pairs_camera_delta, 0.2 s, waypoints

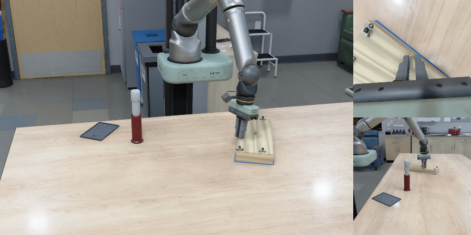R 232 62 1676, -11 94 31, -55 -32 77, 11. Base. Camera 771, 0 -92 -39

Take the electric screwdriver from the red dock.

position x=-3 y=-20 z=-7 rotation rx=+0.0 ry=-0.2 rz=-0.1
